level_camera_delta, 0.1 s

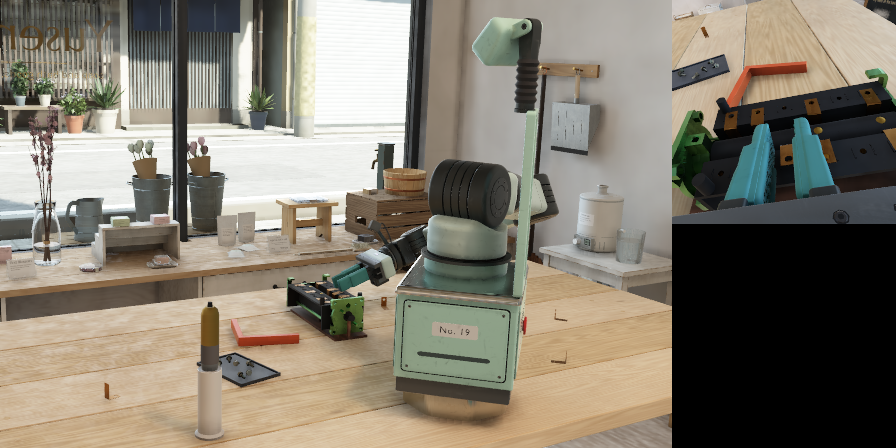R 28 528 1946, -84 35 -41, -44 0 90, 19. Camera 623, 1 20 98, 100 -3 0

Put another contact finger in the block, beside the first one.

R497497499508500483500
